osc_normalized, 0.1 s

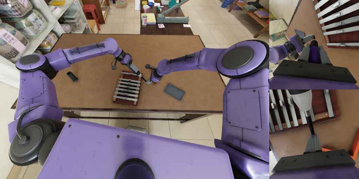R 530 -20 56, 2 38 -92, 100 -5 0, 2. L 538 93 170, -2 -65 -76, 53 63 -56, 31. Base. Camera 115 12 668, 47 9 -88, 19 -98 0

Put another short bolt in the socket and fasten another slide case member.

[-0.002, 0.002, 0.001, 0.000, 0.000, 0.000, 1.00, -0.005, 0.002, 0.001, 0.012, 0.166, 0.203, 0.55, 0.000, 0.000, 0.000]
